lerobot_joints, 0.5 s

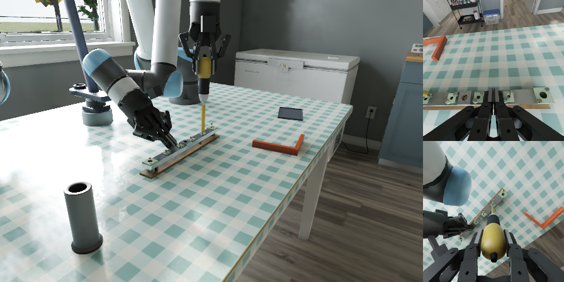R joints 41 13 92 106 91 -94, 407 58 233, 2 -1 -100, 71 71 1, 36. L joints 60 35 117 177 136 -132, 389 -75 55, 77 10 -63, 3 -99 -12, 2. Camera 843 -585 342, -49 78 -39, 84 54 3
{"right_j1.pos": 41.3, "right_j2.pos": 13.1, "right_j3.pos": 92.5, "right_j4.pos": 106.1, "right_j5.pos": 91.2, "right_j6.pos": -93.7, "right_grip.pos": 42, "left_j1.pos": 60.1, "left_j2.pos": 35.3, "left_j3.pos": 116.5, "left_j4.pos": 176.9, "left_j5.pos": 135.6, "left_j6.pos": -132.1, "left_grip.pos": 2}

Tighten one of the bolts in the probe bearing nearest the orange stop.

{"right_j1.pos": 41.3, "right_j2.pos": 13.5, "right_j3.pos": 93.4, "right_j4.pos": 107.4, "right_j5.pos": 91.2, "right_j6.pos": -93.7, "right_grip.pos": 29, "left_j1.pos": 59.9, "left_j2.pos": 35.7, "left_j3.pos": 116.5, "left_j4.pos": 176.9, "left_j5.pos": 135.4, "left_j6.pos": -132.2, "left_grip.pos": 7}
